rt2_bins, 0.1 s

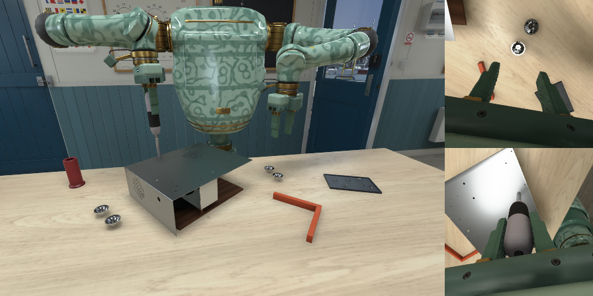R 356 -235 260, 3 3 -100, -89 -46 -4, 31. L 368 158 176, -4 -2 -100, -47 88 0, 54. Base. Camera 981 -118 364, -93 12 -35, 14 99 -1

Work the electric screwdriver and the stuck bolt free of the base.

0 128 128 128 127 128 137 203 128 128 128 128 128 128 130 128 128 128
